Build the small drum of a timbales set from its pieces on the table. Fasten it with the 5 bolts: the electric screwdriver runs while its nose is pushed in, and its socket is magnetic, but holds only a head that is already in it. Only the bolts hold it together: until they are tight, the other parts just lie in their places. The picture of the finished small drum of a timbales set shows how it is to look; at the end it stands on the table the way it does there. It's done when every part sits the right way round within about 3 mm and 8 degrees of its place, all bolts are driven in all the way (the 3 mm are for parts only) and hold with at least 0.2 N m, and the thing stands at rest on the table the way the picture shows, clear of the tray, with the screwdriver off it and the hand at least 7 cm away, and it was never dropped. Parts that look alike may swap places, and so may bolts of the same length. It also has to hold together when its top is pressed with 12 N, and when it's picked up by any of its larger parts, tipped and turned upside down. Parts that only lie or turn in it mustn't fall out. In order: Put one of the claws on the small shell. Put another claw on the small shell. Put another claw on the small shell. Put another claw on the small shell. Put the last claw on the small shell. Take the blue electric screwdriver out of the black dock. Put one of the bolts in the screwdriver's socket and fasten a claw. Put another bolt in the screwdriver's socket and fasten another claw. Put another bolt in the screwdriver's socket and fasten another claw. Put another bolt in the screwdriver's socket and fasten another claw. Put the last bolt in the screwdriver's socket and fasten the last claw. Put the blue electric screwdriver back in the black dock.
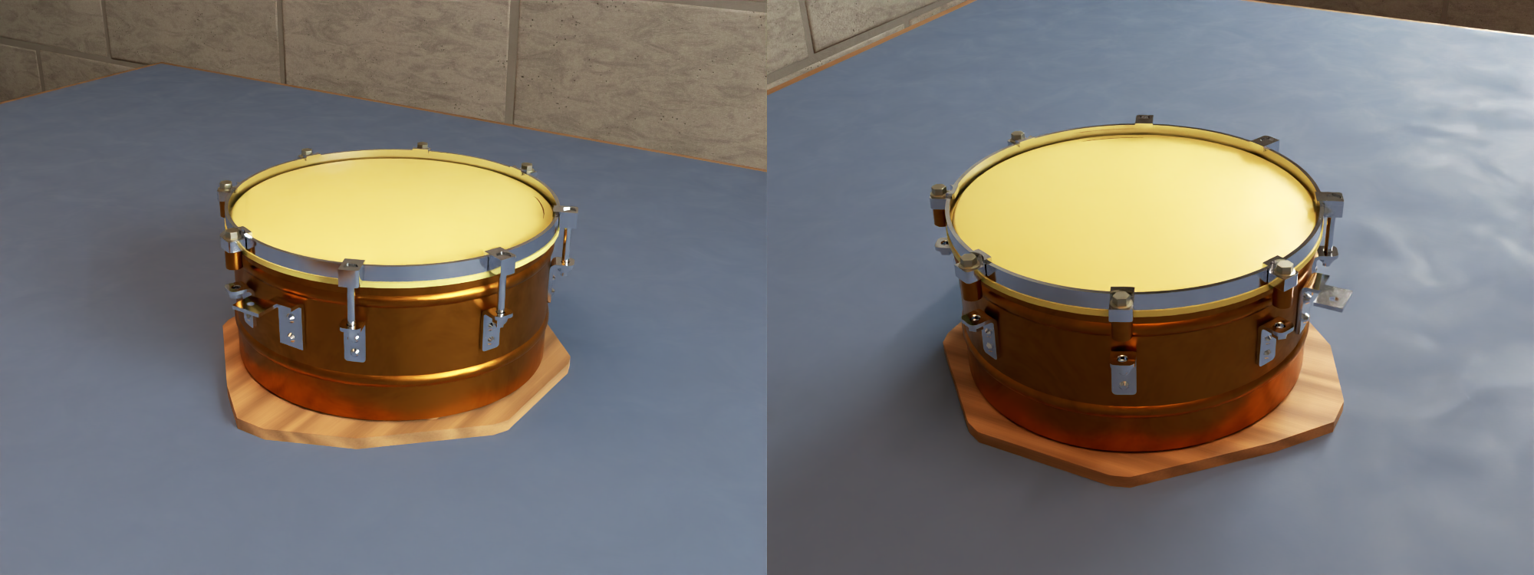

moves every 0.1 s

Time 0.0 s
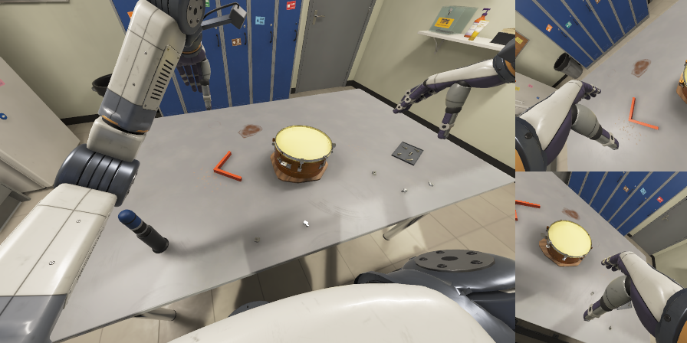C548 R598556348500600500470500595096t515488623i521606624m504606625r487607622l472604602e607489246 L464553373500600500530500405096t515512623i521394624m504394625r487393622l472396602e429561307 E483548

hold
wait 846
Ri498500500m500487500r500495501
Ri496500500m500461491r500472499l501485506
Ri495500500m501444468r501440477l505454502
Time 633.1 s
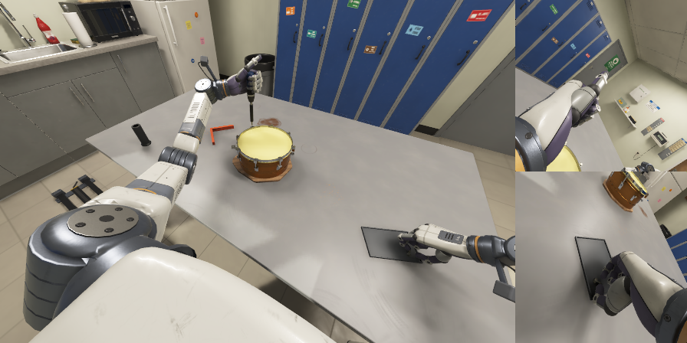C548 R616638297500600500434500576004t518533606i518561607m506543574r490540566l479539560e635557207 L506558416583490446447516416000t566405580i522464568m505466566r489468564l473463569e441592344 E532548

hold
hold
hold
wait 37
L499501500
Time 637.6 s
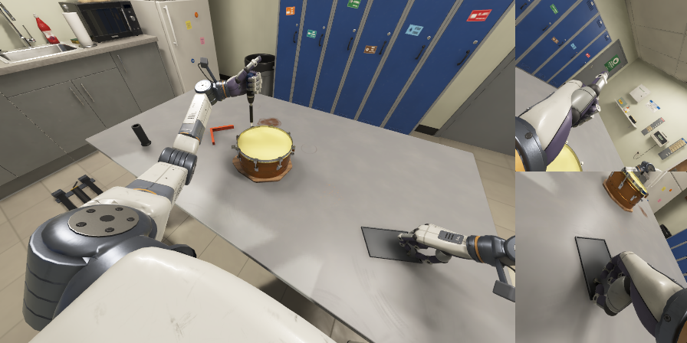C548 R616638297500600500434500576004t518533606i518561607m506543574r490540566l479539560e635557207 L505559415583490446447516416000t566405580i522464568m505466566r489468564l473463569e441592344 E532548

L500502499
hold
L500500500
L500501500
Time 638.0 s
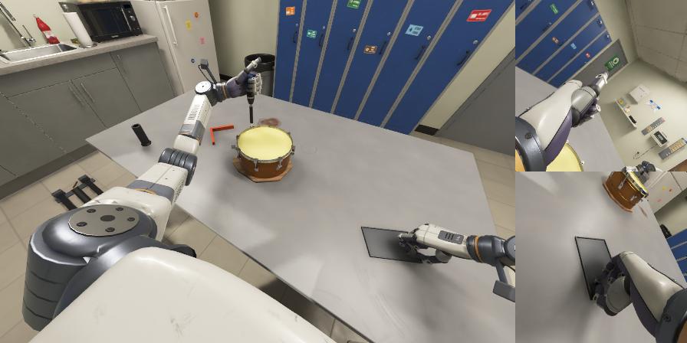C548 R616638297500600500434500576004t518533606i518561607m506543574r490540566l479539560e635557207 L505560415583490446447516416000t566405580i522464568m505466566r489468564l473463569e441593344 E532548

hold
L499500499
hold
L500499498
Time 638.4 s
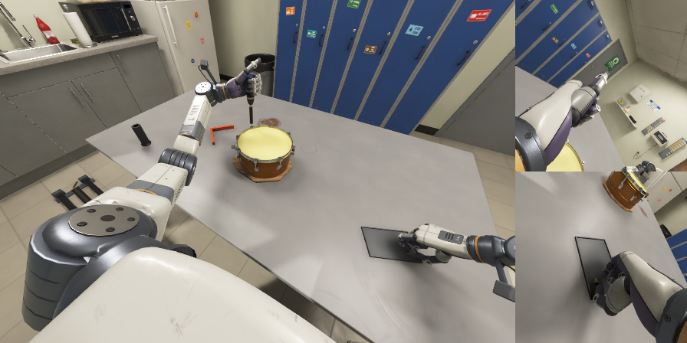C548 R616638297500600500434500576004t518533606i518561607m506543574r490540566l479539560e635557207 L505560415583490446447516416000t566405580i522464568m505466566r489468564l473463569e440593343 E532548

L502499499
L502499501
R500500500
L500500501
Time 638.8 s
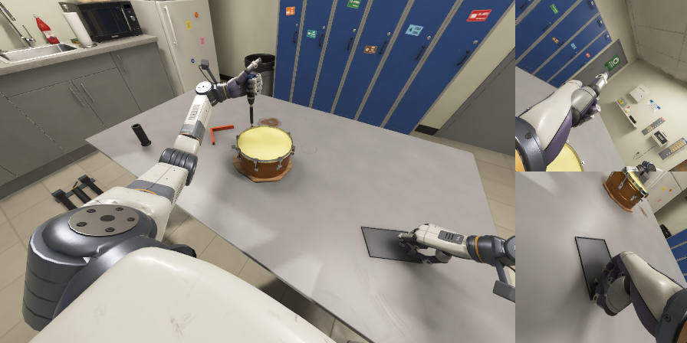C548 R616638297500600500434500576004t518533606i518561607m506543574r490540566l479539560e635557207 L506560415583491446447516416000t566405580i522464568m505466566r489468564l473463569e441593344 E532548

L499500500
L498500499
L499500498
hold
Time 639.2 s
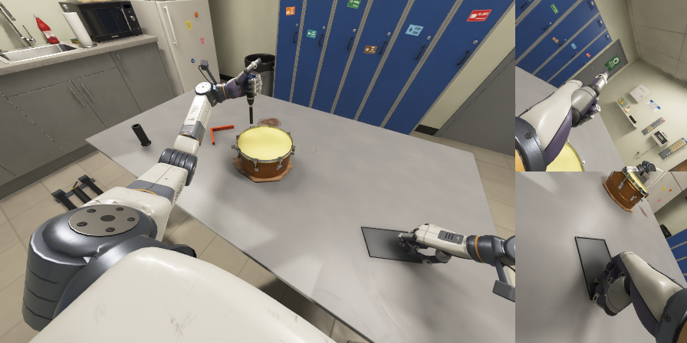C548 R616638297500600500434500576004t518533606i518561607m506543574r490540566l479539560e635557207 L505561415583491446447516416000t566405580i522464568m505466566r489468564l473463569e441593343 E532548

L501500500
L500501500
L500502500
hold
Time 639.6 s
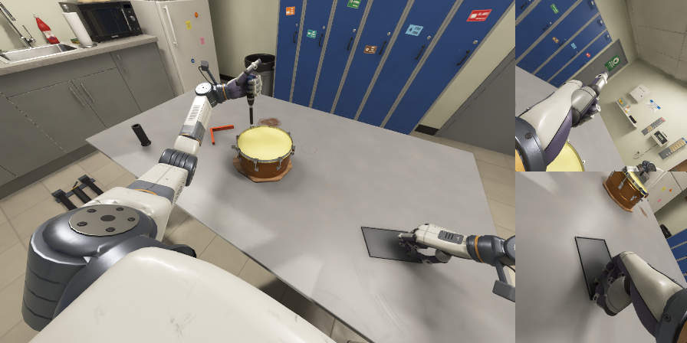C548 R616638297500600500434500576004t518533606i518561607m506543574r490540566l479539560e635557207 L505561415583490446447516416000t566405580i522464568m505466566r489468564l473463569e441593343 E532548

L500501499
L500501499
L500502500
L499502500
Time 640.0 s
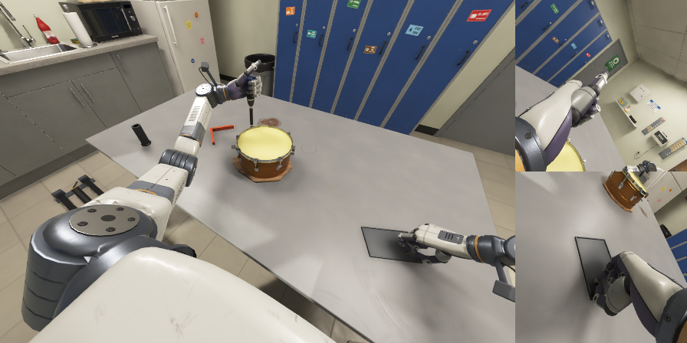C548 R616638298500600500434500576004t518533606i518561607m506543574r490540566l479539560e635557207 L505562415583490446447516416000t566405580i522464568m505466566r489468564l473463569e441594343 E532548

L499502500
hold
L500501500
hold
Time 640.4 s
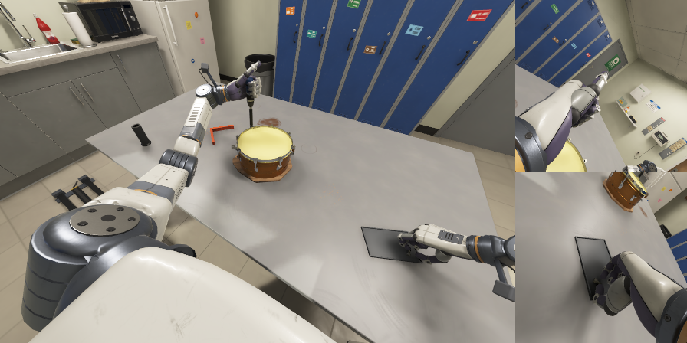C548 R616638298500600500434500576004t518533606i518561607m506543574r490540566l479539560e635557207 L505563416583490446447516416000t566405580i522464568m505466566r489468564l473463569e441594343 E532548

L500501499
L500501499
hold
hold
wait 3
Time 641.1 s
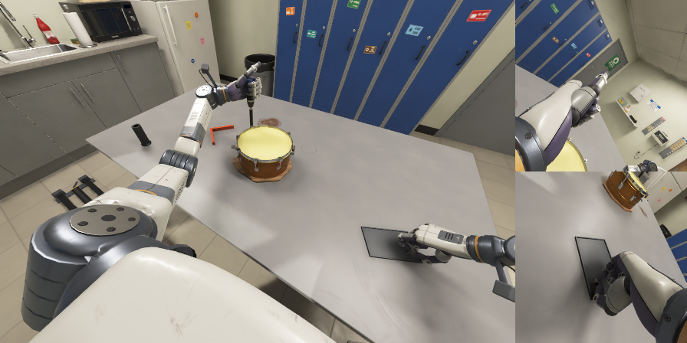C548 R616638298500600500434500576004t518533606i518561607m506543574r490540566l479539560e635557207 L505563415583491446447516417000t566405580i522464568m505466566r489468564l473463569e441594343 E532548

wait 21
L500501501
L500504501
L500506500
L500508500m500497494
L501508501
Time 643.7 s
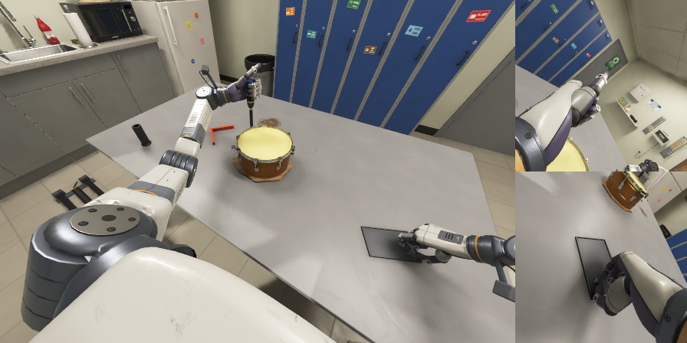C547 R616638298500600500434499576004t518533606i518561607m506543574r490540566l479539560e635557207 L505564415583491446447516417000t566405580i522464568m505466565r489468564l473463569e441594343 E532548

hold
hold
hold
hold
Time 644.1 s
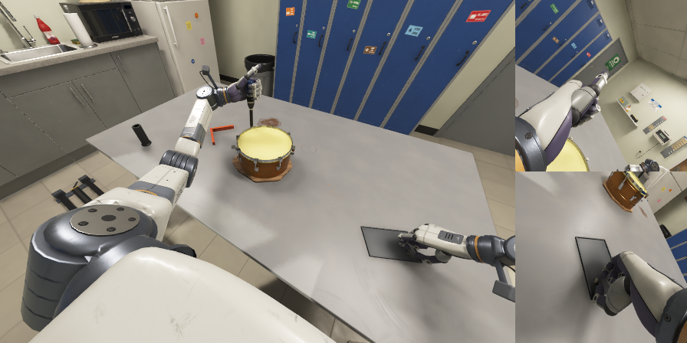C547 R616638298500600500434499576004t518533606i518561607m506543574r490540566l479539560e635557207 L505565416583492446447516417000t566405580i522464568m505466565r489468564l473463569e441594343 E532548

L500506502
hold
L500506501
hold
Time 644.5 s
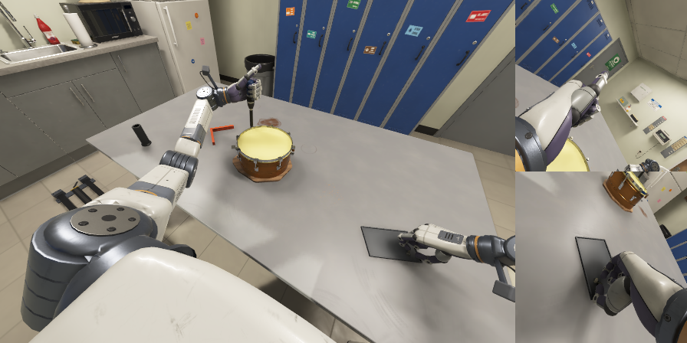C547 R616638298500600500434499576004t518533606i518561607m506543574r490540566l479539560e635557207 L505565415584492446447516417000t566405580i522464568m505466565r489468564l473463569e441595343 E532548

L499506502
hold
L500506502
hold
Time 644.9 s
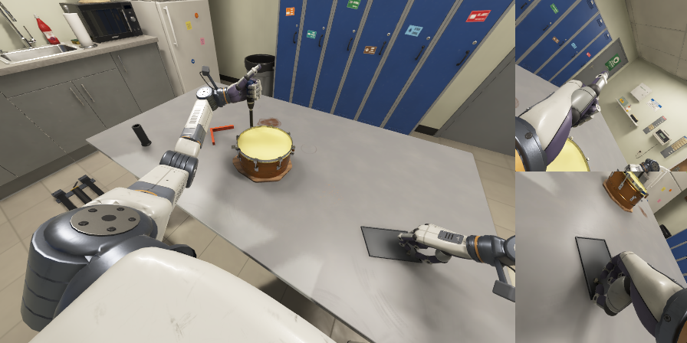C547 R616638298500600500434499576004t518533606i518561607m506543574r490540566l479539560e635557207 L505565415583492446447516417000t566405580i522464568m505466565r489468564l473463569e441595343 E532548

hold
hold
hold
L500506502
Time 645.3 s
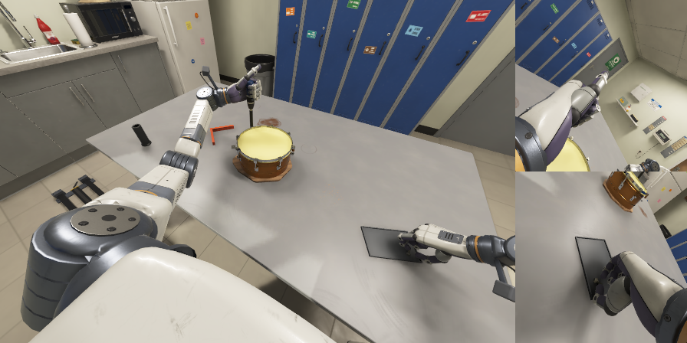C547 R616638298500600500434499576004t518533606i518561607m506543574r490540566l479539560e635557207 L505565415584492446447516417000t566405580i522464568m505466565r489468564l473463569e441595343 E532548

hold
hold
L500506502
hold
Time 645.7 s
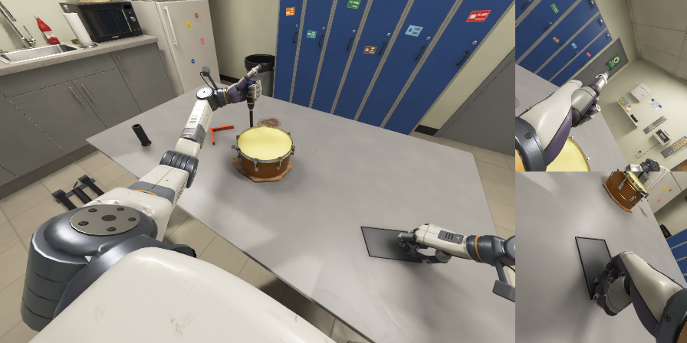C547 R616638298500600500434499576004t518533606i518561607m506543574r490540566l479539560e635557207 L505565416584492446447516417000t566405580i522464568m505466565r489468564l473463569e441595343 E532548

hold
L500506501
L499507501
hold
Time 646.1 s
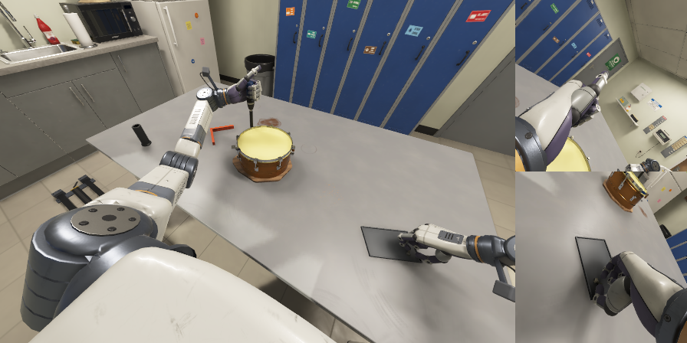C547 R616638298500600500434499576004t518533606i518561607m506543574r490540566l479539560e635557207 L505566415583492446447517417000t566405580i522464568m505466565r489468564l473463569e441595343 E532548

L500506502
hold
hold
hold
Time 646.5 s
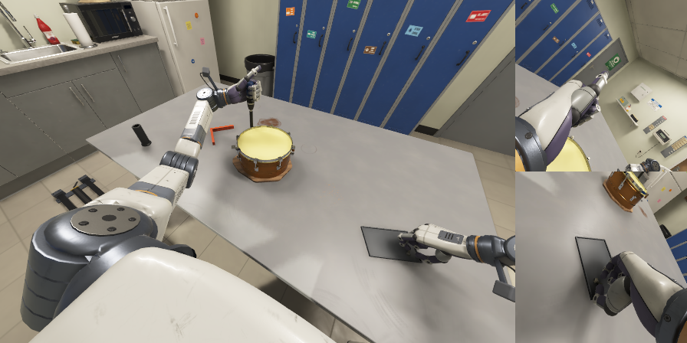C547 R616638298500600500434499576004t518533606i518561607m506543574r490540566l479539560e635557207 L505566415583492446447516417000t566405580i522464568m505466565r489468564l473463569e441595343 E532548

hold
hold
hold
L500505502
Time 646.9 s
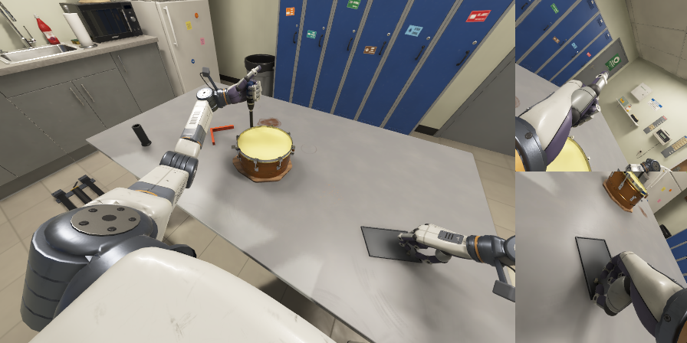C547 R616638298500600500434499576004t518533606i518561607m506543574r490540566l479539560e635557207 L505566415584492446447516417000t566405580i522464568m505466565r489468564l473463570e441595343 E532548

L500502502
L500500502
L499499502
L499500501
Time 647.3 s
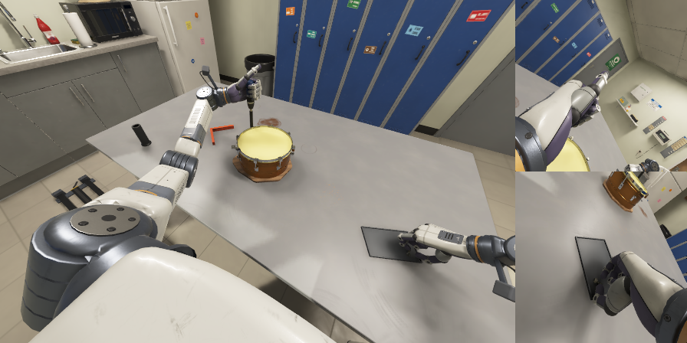C548 R616638298500600500434500576004t518533606i518561607m506543574r490540566l479539560e635557207 L505565415583492446447516417000t566405580i522464568m505466565r489468564l473463569e441594343 E532548

hold
L500501501
hold
hold
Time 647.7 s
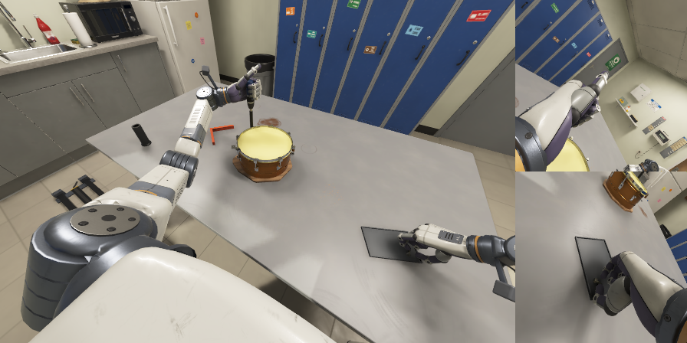C548 R616638298500600500434500576004t518533606i518561607m506543574r490540566l479539560e635557207 L505565416583491446447516417000t566405580i522464568m505466565r489469564l473463569e441594343 E532548

hold
hold
hold
hold
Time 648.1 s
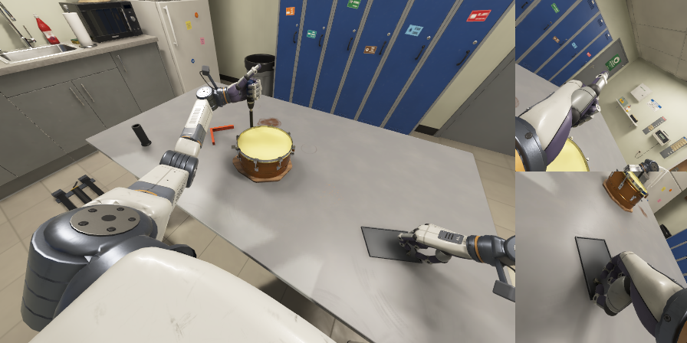C548 R616638298500600500434500576004t518533606i518561607m506543574r490540566l479539560e635557207 L505565416583491446447516417000t566405580i522464568m505466565r489469564l473463569e441594343 E532548

hold
hold
hold
hold
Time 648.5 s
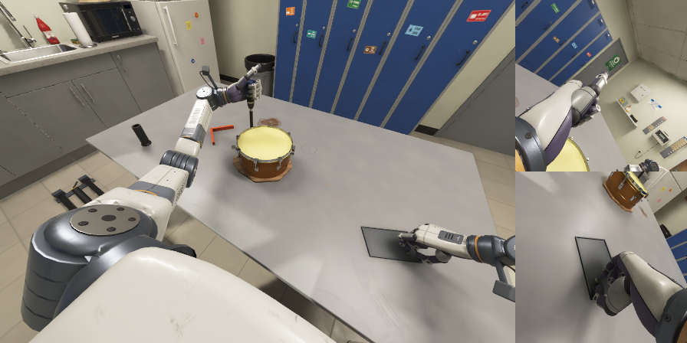C548 R616638298500600500434500576004t518533606i518561607m506543574r490540566l479539560e635557207 L505565416583491446447516417000t566405580i522464568m505466565r489469564l473463569e441594343 E532548

hold
hold
hold
hold
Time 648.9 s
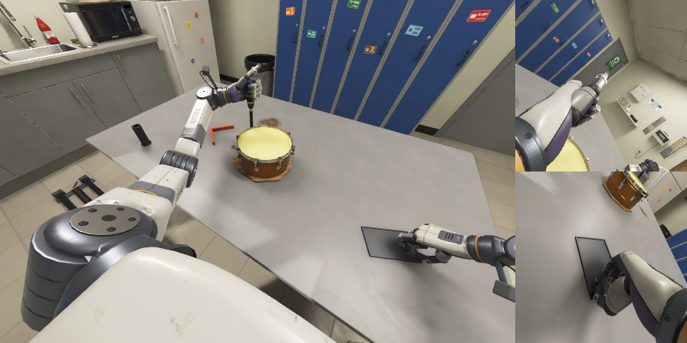C548 R616638298500600500434500576004t518533606i518561607m506543574r490540566l479539560e635557207 L505565416583491446447516417000t566405580i522464568m505466565r489469564l473463569e441594343 E532548

hold
hold
hold
hold
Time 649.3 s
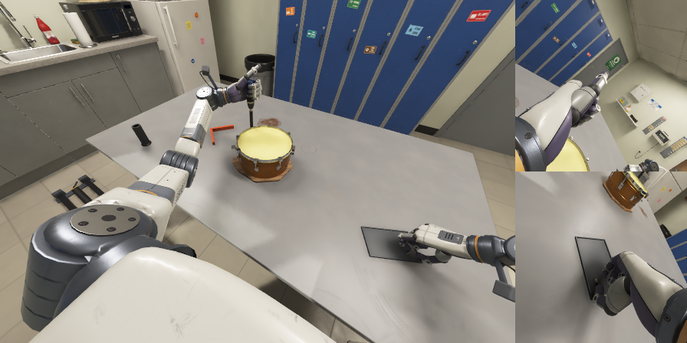C548 R616638298500600500434500576004t518533606i518561607m506543574r490540566l479539560e635557207 L505565416583491446447516417000t566405580i522464568m505466565r489469564l473463569e441594343 E532548

hold
hold
hold
hold
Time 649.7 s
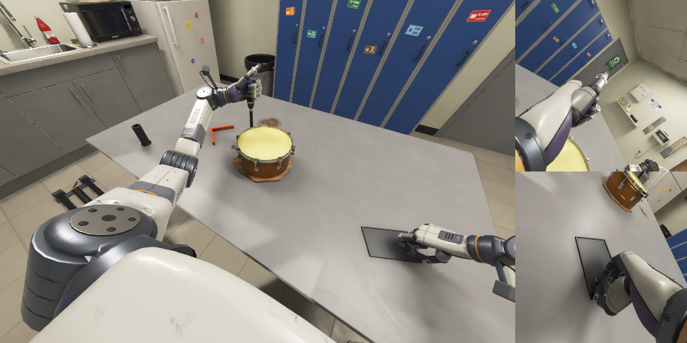C548 R616638298500600500434500576004t518533606i518561607m506543574r490540566l479539560e635557207 L505565416583491446447516417000t566405580i522464568m505466565r489469564l473463569e441594343 E532548

hold
hold
hold
L500500500
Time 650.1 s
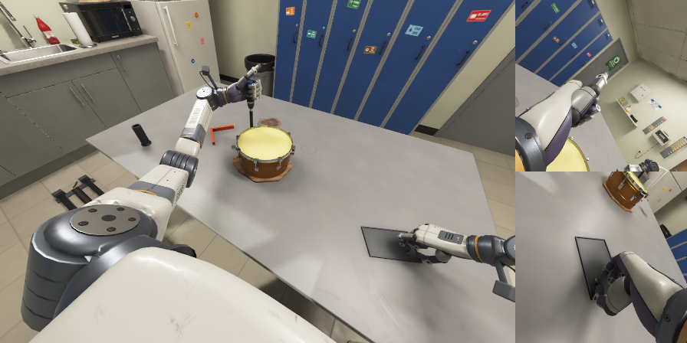C548 R616638298500600500434500576004t518533606i518561607m506543574r490540566l479539560e635557207 L505565416583491446447516417000t566405580i522464568m505466565r489469564l473463569e441594343 E532548

L500499500
hold
L500498500
L500497500
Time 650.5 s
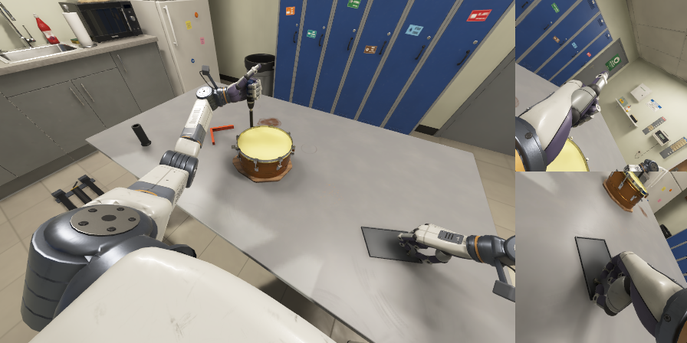C548 R616638297500600500434500576004t518533606i518561607m506543574r490540566l479539560e635557207 L505565415583491446447515416000t566405580i522464568m505466565r489469564l473463569e441594343 E532548

L500496500r500497494
L500495499
L501494499
L501494499
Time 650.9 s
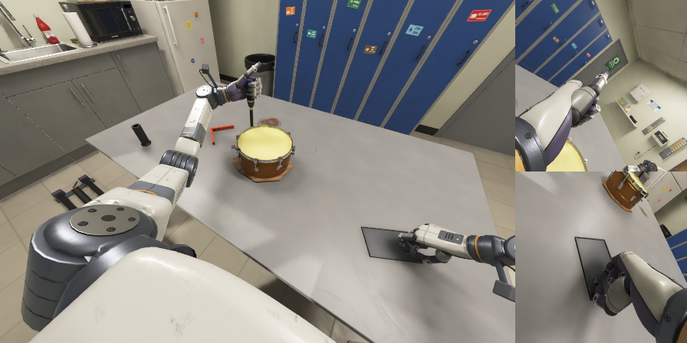C548 R616638298500600500434500576004t518533606i518561607m506543574r490540566l479539560e635557207 L505563416583490446447516416000t566405580i522464567m505467565r489469564l473463569e441594343 E532548

L501495499
L500495499
L499495500
hold
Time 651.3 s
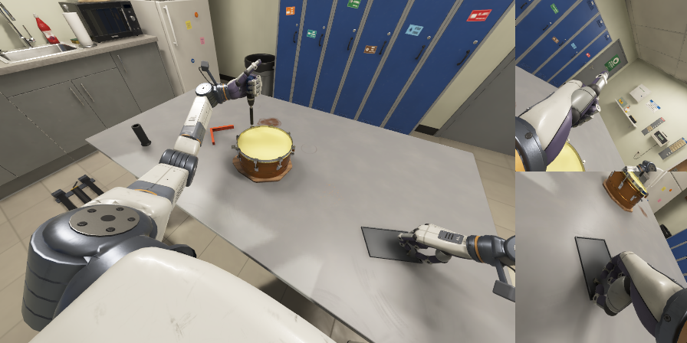C548 R616638297500600500434500576004t518533606i518561607m506543574r490540566l479539560e635557207 L505561415583490446447516416000t566405580i522464567m505467565r489469564l473463569e441594343 E532548

hold
hold
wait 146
R500502501500499500500
R500504502500498500500
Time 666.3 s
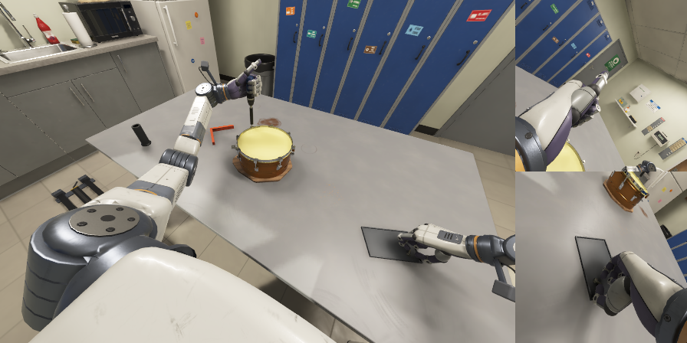C548 R616638298500600500434500575004t518533606i518561607m506543574r490540566l479539560e635558207 L505561415583490446447516416000t566405580i522464567m505467565r489469564l473463569e441593343 E532548

R500505502500498500500
R500505501500498500500
R500504500
R500505500
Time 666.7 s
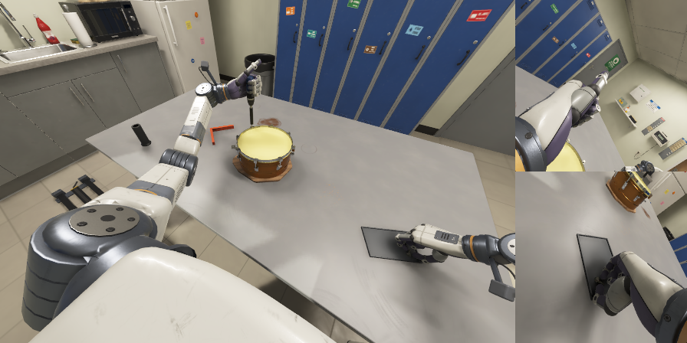C548 R616640298500600500432500573004t518533606i518561607m506543574r490540566l479539560e635559209 L505561415583490446447516416000t566405580i522464567m505467565r489469564l473463569e441593343 E532548

R500505500
R500505500
R500500500
Ri499501501
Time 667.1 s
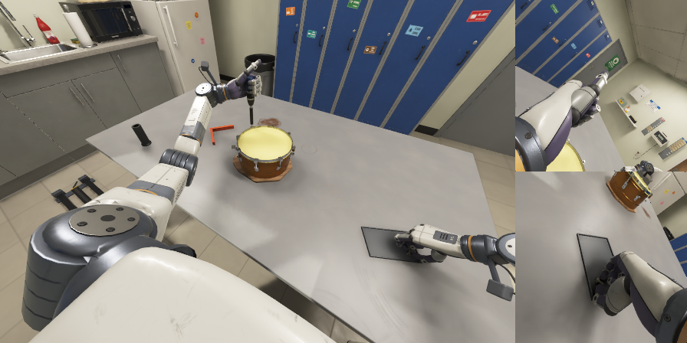C548 R616641299500600500432500573004t518533606i518561607m506543574r490540566l479539560e635559209 L505561415583490446447516416000t566405580i522464567m505467565r489469564l473463569e441593343 E532548

Rt500499501
R500500499
hold
hold
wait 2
